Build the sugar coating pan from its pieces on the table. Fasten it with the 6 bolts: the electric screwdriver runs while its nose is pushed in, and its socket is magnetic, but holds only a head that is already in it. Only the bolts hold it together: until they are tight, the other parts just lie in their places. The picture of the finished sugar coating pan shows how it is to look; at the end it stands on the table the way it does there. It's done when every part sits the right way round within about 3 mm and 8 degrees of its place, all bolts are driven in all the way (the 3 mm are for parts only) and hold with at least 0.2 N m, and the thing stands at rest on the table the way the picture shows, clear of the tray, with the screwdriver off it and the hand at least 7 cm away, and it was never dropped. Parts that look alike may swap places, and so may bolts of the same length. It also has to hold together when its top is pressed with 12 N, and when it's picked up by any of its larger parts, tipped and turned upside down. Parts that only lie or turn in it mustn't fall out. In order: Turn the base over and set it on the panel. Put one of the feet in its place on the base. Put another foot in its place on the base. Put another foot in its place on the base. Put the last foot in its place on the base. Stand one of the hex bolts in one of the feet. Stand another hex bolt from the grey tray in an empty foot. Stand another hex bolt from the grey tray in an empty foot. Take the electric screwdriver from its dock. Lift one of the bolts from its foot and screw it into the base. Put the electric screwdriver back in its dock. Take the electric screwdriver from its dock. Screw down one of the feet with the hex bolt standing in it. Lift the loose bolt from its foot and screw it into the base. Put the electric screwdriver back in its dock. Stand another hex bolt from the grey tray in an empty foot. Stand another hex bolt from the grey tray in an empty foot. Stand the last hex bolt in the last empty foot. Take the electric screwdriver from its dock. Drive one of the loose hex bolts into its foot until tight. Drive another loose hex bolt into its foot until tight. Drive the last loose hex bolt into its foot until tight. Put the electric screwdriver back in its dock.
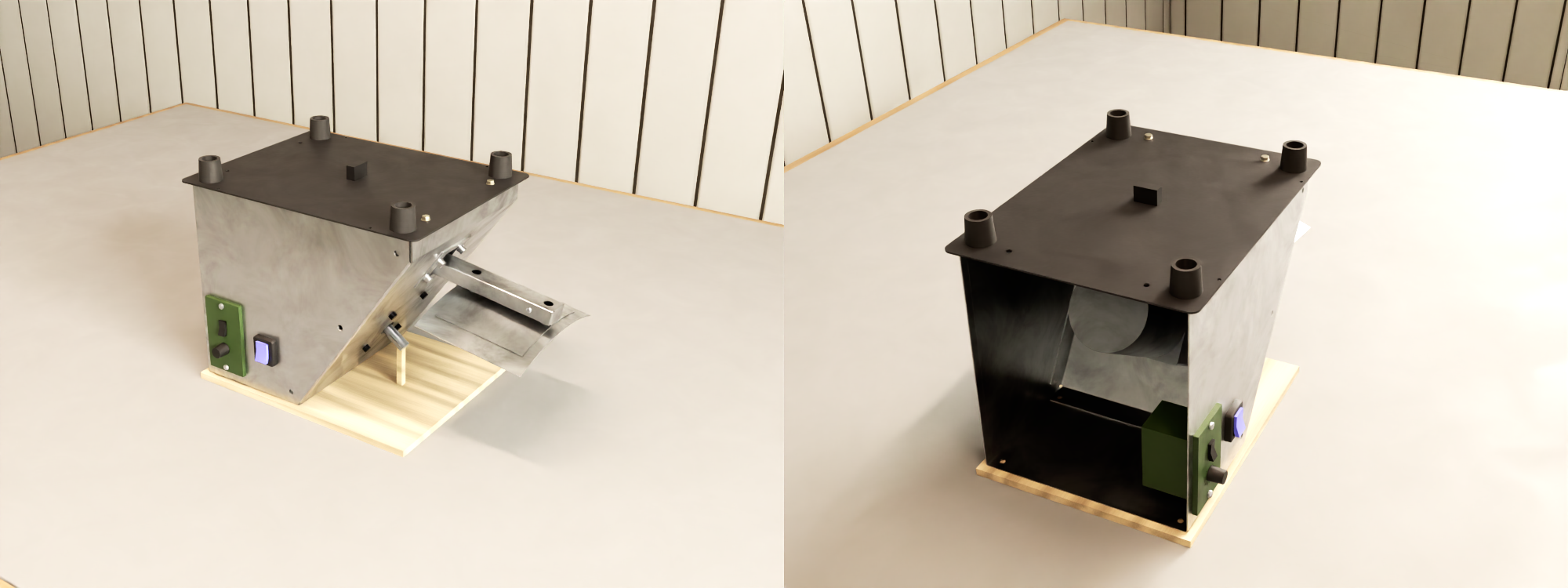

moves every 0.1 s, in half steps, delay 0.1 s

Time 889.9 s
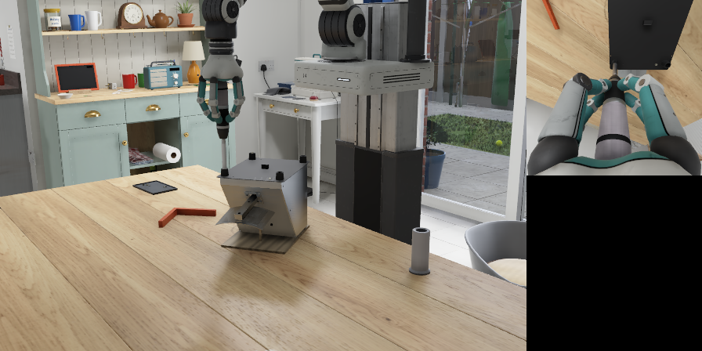C515 R474560629498600499527500404025t500480646i520494646m512517646r488517647l481494646e527437694

Rt502514492i474511482
Rt502514492
Rt502514492
Rt502514492
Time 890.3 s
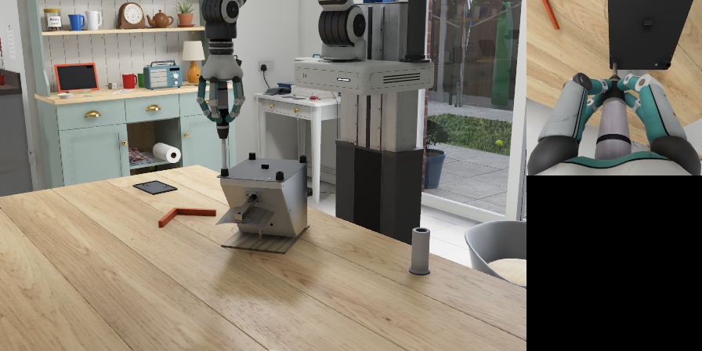C515 R474560629498600499527500404025t500480646i520494646m512517646r488517646l481494646e527437694

Rt502514492
Rt502514492
Rt502514492
Rt502514492
